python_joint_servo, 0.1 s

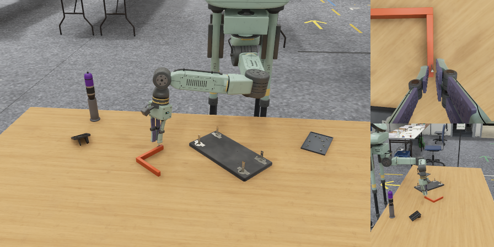R joints -10 90 83 93 -83 -91 138, 698 -345 59, 14 -9 -99, -65 -76 -2, 12. Torso joints 595. Base. Camera 1841 -113 788, -86 -9 -50, -10 99 -1
arm.servo_j([-0.174, 1.572, 1.451, 1.628, -1.447, -1.585, 2.405])
arm.gripper.move(0.012)
torso.move(0.595)
base.move(0.000, 0.000, 0.000)

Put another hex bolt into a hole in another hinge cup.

arm.servo_j([-0.316, 1.580, 1.485, 1.922, -1.224, -1.411, 2.199])
torso.move(0.585)
